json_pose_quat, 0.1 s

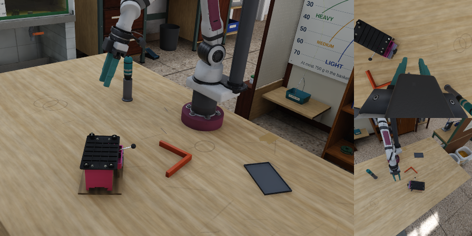R 390 -108 227, 32 -9 -94, -25 -97 1, 32. Camera 973 785 699, -63 -60 -49, -72 68 9
{"arm": {"position": [0.390, -0.108, 0.227], "rotation": [0.024, 0.977, -0.125, 0.169], "gripper": 0.032}}

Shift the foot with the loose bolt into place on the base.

{"arm": {"position": [0.420, -0.080, 0.213], "rotation": [0.030, 0.968, -0.181, 0.169]}}
